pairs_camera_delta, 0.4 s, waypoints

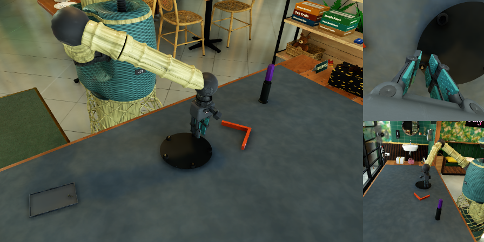R 71 38 1224, -8 74 67, -82 33 -47, 20. Camera 830, 3 -79 -61

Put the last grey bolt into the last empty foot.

position x=+41 y=-45 z=-6 rotation rx=-4.4 ry=+1.5 rz=-2.7
